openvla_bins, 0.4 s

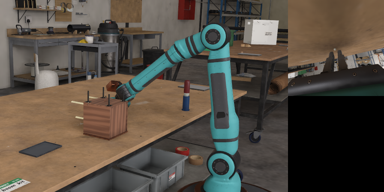R -164 73 2152, -31 39 87, -93 4 -36, 12. Base. Camera 555, 3 -98 -21

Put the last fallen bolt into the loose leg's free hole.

128 132 130 128 128 128 28 128 128 128
